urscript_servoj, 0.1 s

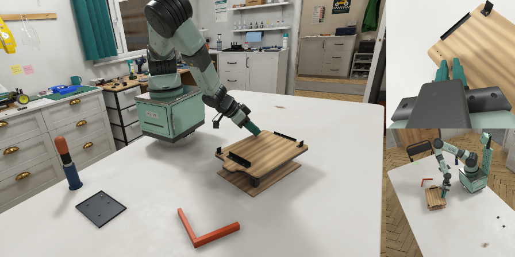R joints 44 59 38 142 -13 -36 -54, 394 34 112, 54 44 -72, 63 -78 0, 13. Camera 717 -763 517, -57 71 -41, 80 59 -8
servoj([0.7612, 1.0214, 0.6709, 2.4854, -0.2287, -0.6238, -0.9417])
rq_move(220)

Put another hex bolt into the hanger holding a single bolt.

servoj([0.8845, 1.1649, 0.6810, 2.5038, -0.4276, -0.7464, -0.9705])
